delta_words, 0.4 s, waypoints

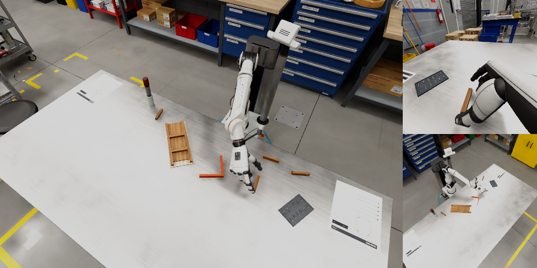R 274 1029 533, 57 78 -26, -41 0 -91, 80, tips 21 -3 176, 21 135 178, 9 62 105, -14 57 94, -31 55 84. Base. Camera 1847, 0 78 63, 100 0 0

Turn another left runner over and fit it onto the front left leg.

R right 1 down 39 away 1 close 1i501500500m500500500r500500500l500501499 B500500500
